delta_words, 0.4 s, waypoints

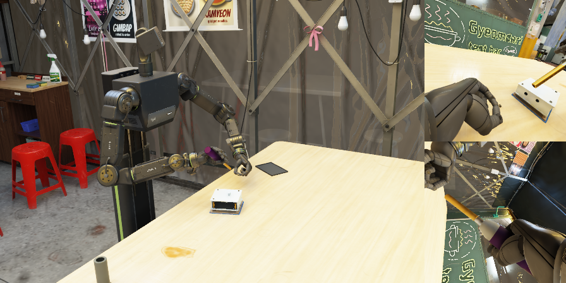R 27 648 1710, 83 29 -47, 53 -69 49, 0, tips 11 41 100, 17 39 104, 3 37 102, -10 38 102, -23 39 91. L 82 778 1862, -45 60 -66, -83 0 56, 0, tips 14 -34 90, 16 -44 92, 5 -37 54, -8 -36 48, -18 -34 44. Base. Camera 837, -1 31 95, 100 5 0

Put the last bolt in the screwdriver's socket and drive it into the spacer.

R right 8 down 17 away 11 tipaway 2 cw 4 tipleft 4 open 1t510525484i498480488m501496498r500500500l500498499 L right 0t501496498i501504498m500500500r500501500l501501501
